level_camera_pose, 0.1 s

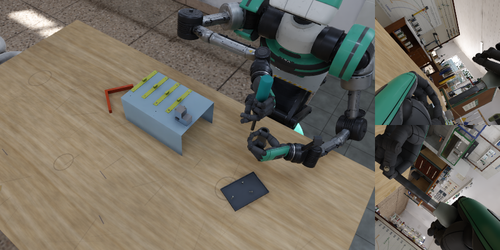R 161 676 557, -73 10 -67, 68 14 -72, 0, tips 15 51 120, 23 44 124, 5 36 118, -10 39 72, -22 38 69. L 200 805 602, -71 -22 66, 68 0 73, 0, tips 17 -39 106, 19 -52 108, 6 -43 67, -10 -42 60, -22 -41 54. Base. Camera 1013, -1 78 62, 100 1 0
R540669389427510433568514428000t500500500i500500500m500500500r500500500l500500500 L550701400429478566568500573000t500500500i500500500m500500500r500500500l500500500 B500500500

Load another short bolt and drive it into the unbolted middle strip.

R540669389427511433568513428000t514524484i491477485m499495496r500501494l502502491 L550701401429478567568500573000t500497498i501503499
